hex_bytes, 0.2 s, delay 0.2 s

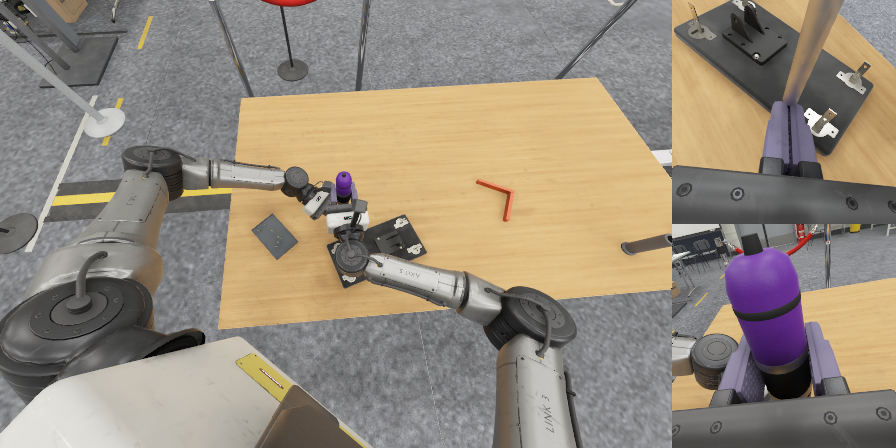R 17 486 281, -11 1 99, 99 0 11, 36. L 4 657 279, 75 43 -50, -55 1 -83, 0. Base. Head 34 68. Camera 1515, 0 93 37, 100 0 0

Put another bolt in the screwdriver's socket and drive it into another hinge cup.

7F681280462D7F4802FEF800800800800800800FFF800800800800800
